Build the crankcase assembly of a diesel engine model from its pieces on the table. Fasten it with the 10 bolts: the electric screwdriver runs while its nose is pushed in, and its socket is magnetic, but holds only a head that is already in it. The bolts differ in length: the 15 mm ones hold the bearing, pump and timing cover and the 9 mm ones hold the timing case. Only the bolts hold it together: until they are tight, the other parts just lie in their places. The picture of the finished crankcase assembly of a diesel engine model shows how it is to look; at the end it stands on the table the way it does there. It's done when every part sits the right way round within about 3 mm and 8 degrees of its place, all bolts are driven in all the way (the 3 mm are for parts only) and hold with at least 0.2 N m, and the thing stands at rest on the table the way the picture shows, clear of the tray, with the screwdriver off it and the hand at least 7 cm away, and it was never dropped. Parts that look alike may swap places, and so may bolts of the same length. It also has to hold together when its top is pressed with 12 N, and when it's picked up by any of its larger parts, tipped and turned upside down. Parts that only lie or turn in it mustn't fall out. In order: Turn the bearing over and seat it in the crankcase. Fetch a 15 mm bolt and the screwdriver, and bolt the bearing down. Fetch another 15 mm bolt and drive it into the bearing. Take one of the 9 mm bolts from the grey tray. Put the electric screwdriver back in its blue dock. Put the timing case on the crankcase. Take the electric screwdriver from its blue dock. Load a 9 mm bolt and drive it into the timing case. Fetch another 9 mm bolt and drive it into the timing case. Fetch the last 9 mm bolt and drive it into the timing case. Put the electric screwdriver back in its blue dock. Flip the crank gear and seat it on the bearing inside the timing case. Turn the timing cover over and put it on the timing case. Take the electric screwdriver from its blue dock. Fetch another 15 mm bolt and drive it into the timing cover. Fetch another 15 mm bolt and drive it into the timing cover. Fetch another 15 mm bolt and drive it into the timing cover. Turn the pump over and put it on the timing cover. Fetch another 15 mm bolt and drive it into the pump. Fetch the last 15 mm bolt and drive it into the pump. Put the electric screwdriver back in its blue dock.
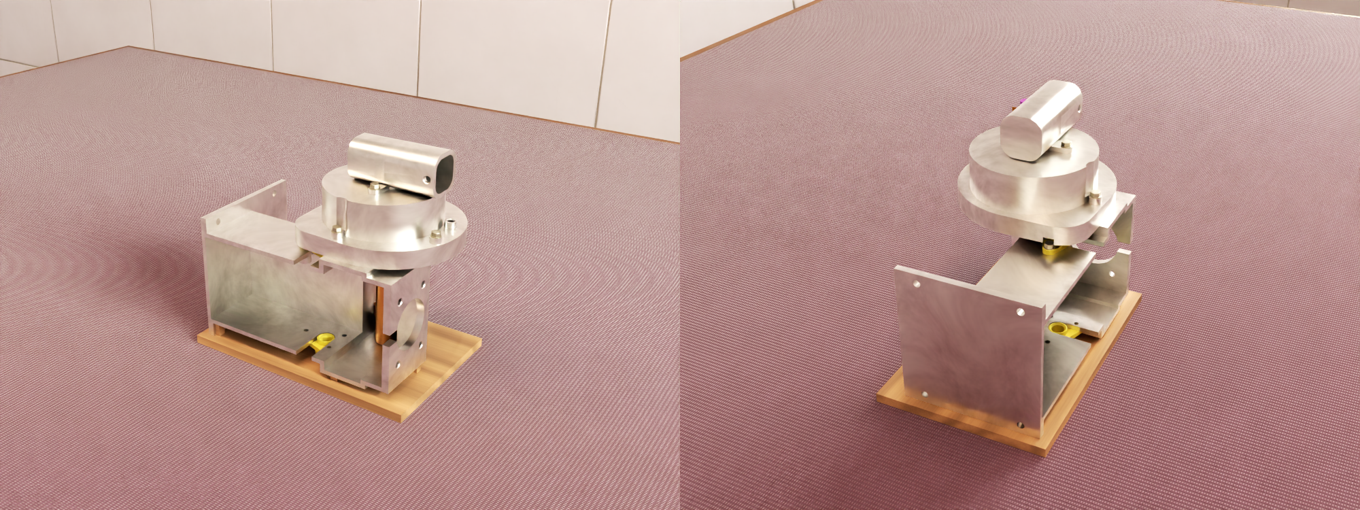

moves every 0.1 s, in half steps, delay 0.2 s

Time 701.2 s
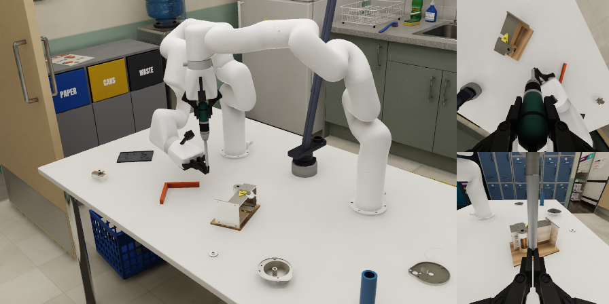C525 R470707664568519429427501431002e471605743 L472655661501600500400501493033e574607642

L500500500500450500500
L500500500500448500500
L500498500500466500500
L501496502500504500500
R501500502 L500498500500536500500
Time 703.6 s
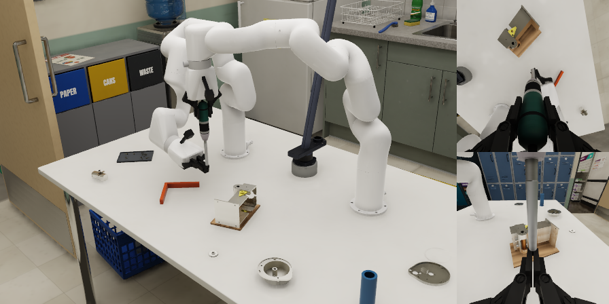C525 R470707664568519429427501431002e471605744 L472655661500600500405500468033e575607642

hold
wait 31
R500502500500500500514
R500502500500500500503
R498500501 L500496500
R497500503 L500494497
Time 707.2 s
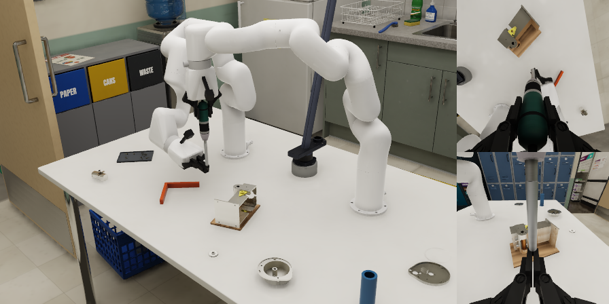C525 R470707664568519429427501431009e471605744 L472655662500600500405500468033e575607642

R491502511502500499500 L506490492
R480504523506502498500 L517486483
R463506537516504494500 L534488466
R447510551534508487500 L552502444
R437514562550514478500 L565514428
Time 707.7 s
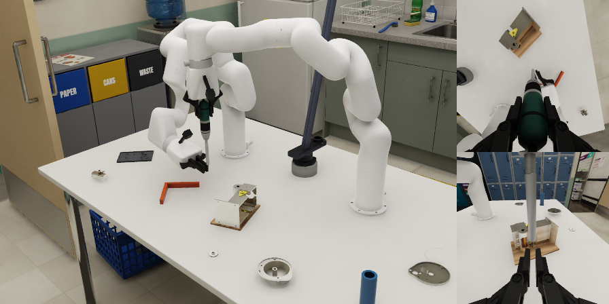C525 R465707668567521429427507432008e470604745 L475653658500600500405500468033e579605642

R427516571565522471500 L574518423
R425518575572526467500 L575518422
R425518575572528470500 L571520426
R423518577573534471500 L563524435
R423518577571538473500 L545520454
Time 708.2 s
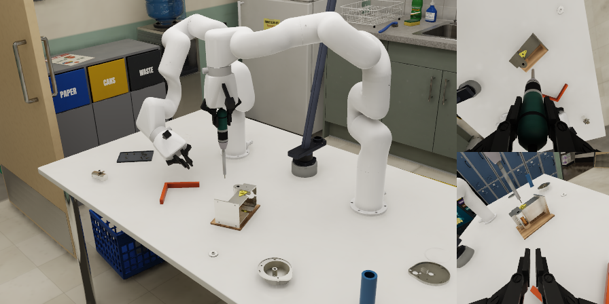C525 R450711684563540433424551460008e472603751 L491658641500600500405500468033e599599642

R428516573567540474500 L523516478
R423516577567546477500 L511510491
R425516575565548478500
R427518574564552479500 L499498498
R423518577562556480500
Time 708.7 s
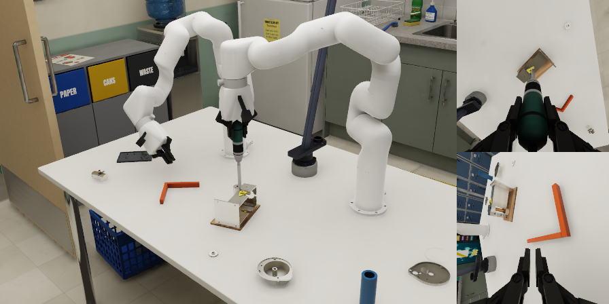C525 R428716706551566445441574534008e473602754 L499662632501600500405501468033e605598643

R425518575558558484500
R423518577556562489500
R423518577555564490500
R422518578553568491500
R423518577550570494500
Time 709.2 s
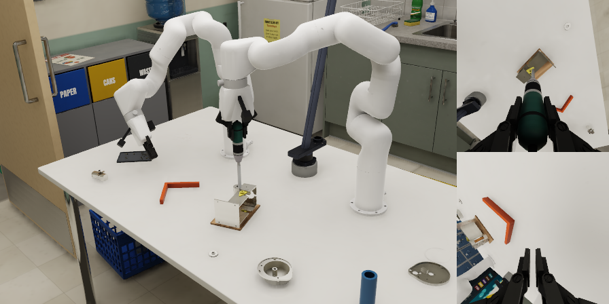C525 R411720725538583458481551584008e470603754 L499662632501600500405501468033e605598643

R428518573546570498500
R428518576543572500500
R427518574541572504500
R431520567535566507500e475516477
R445522553526554506500
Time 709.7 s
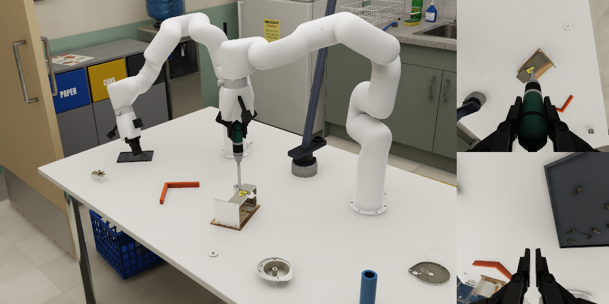C525 R391724745521595477542513590008e465605752 L499662632501600500405501468033e605598643

R463522537518536506500
R482520519511520504500
R494512505
R498506501
hold
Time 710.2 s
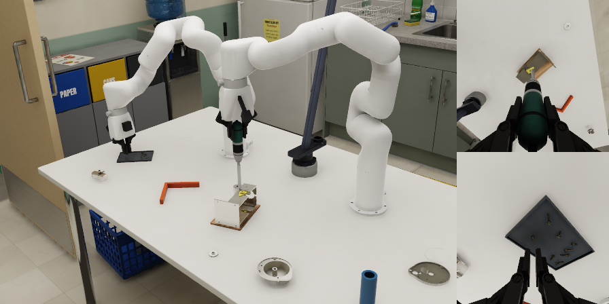C525 R381730756511599489571500570008e460609748 L499662632501600500405501468033e605598643

hold
R500500497
hold
hold
hold
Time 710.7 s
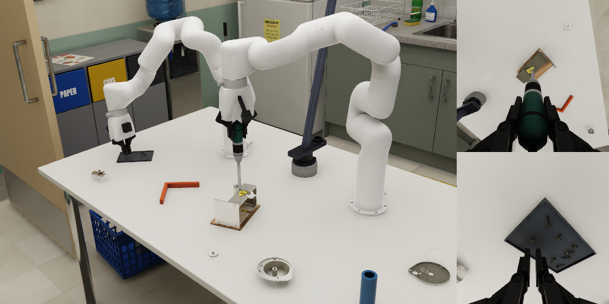C525 R381730756511599489571500571008e460609748 L499662632501600500405501468033e605598643

hold
hold
hold
hold
hold
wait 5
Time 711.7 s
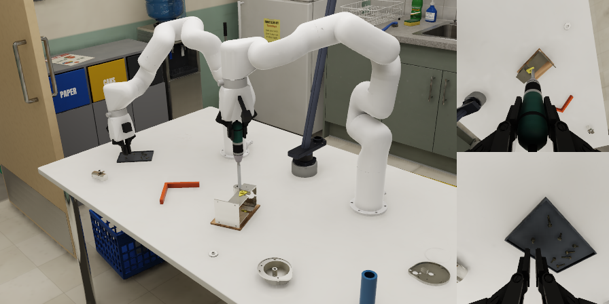C525 R381730756511599489571500571008e460609748 L499662632501600500405501468033e605598643

hold
hold
hold
hold
hold
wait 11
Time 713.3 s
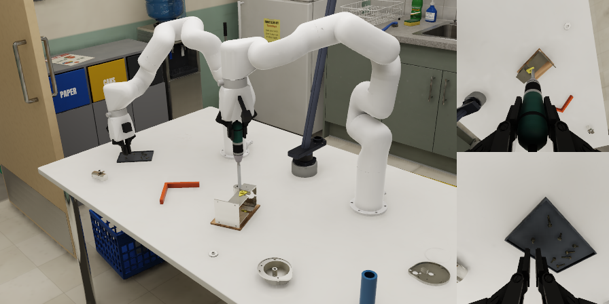C525 R381730756511599489571500571008e460609748 L499662632501600500405501468033e605598643

hold
hold
hold
hold
hold
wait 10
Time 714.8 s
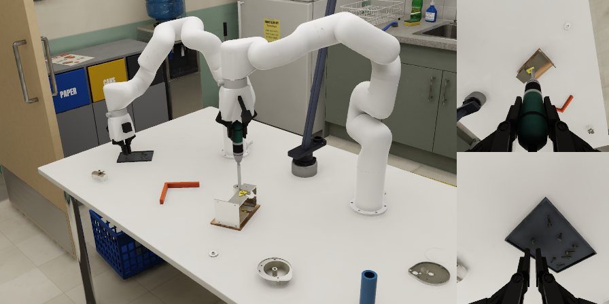C525 R381730756511599489571500571008e460609748 L499662632501600500405501468033e605598643

hold
hold
hold
hold
hold
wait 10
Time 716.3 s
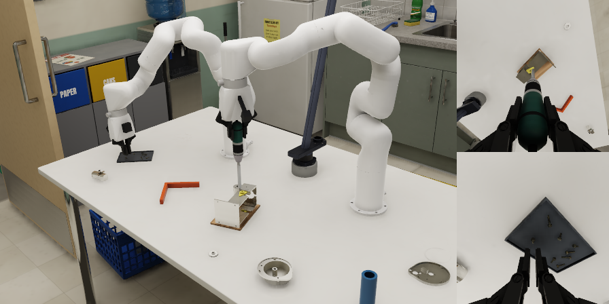C525 R381730756511599489571500571008e460609748 L499662632501600500405501468033e605598643

hold
hold
hold
hold
hold
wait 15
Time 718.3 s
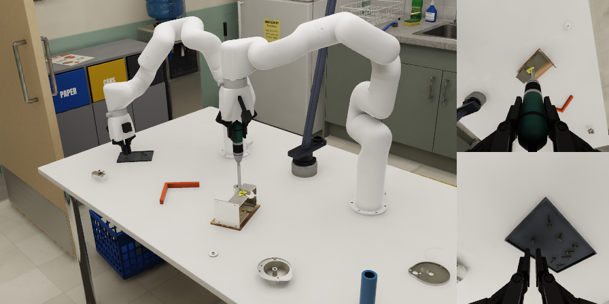C525 R381730756511599489571500571008e460609748 L499662632501600500405501468033e605598643

hold
hold
hold
hold
hold
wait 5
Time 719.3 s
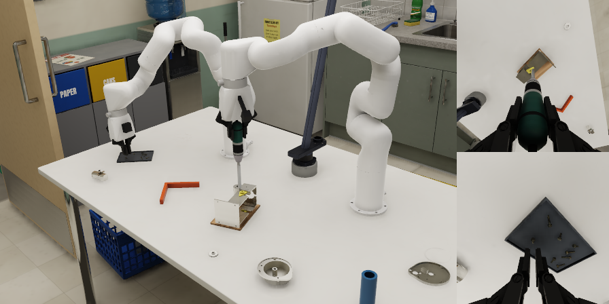C525 R381730756511599489571500571008e460609748 L499662632501600500405501468033e605598643

hold
hold
hold
hold
hold
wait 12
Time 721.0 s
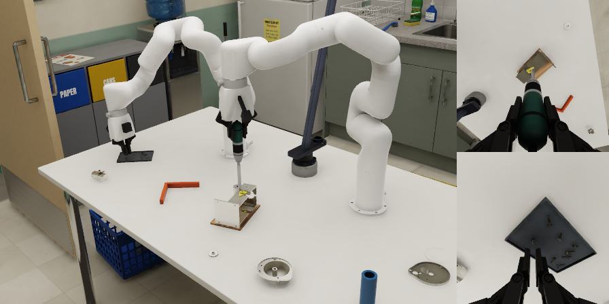C525 R381730756511599489571500571008e460609748 L499662632501600500405501468033e605598643

hold
hold
hold
hold
hold
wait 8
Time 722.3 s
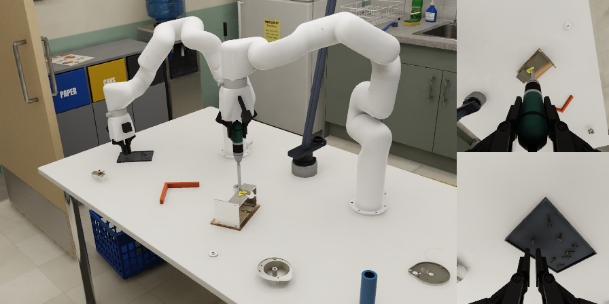C525 R381730756511599489571500571008e460609748 L499662632501600500405501468033e605598643

hold
hold
hold
hold
hold
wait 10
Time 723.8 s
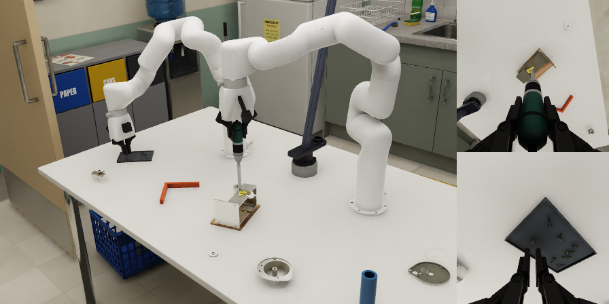C525 R381730756511599489571500571008e460609748 L499662632501600500405501468033e605598643

hold
hold
hold
hold
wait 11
R500502500 L500502500
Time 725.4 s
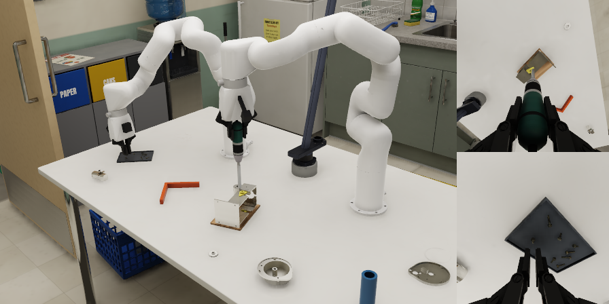C525 R381730756511599489571500571008e460609748 L499662632501600500405501468033e605598643

R500504500 L500506500
R502510499 L500510500
R503518500500498500500 L500510500
R504522499 L500510500
R503518500 L500506500
R500512497 L500502500
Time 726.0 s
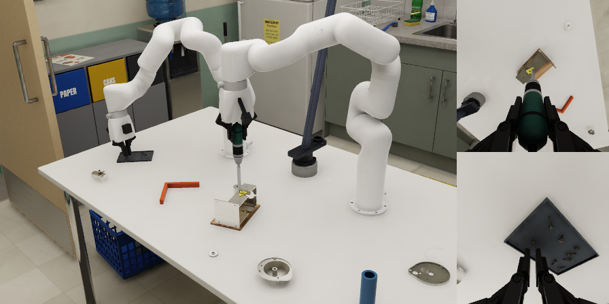C525 R381733756511599489570500571008e458610747 L499665632501600500405501468033e605598643

R502510499 L500500500
R502508499 L500500500
L500502500
hold
L500502500
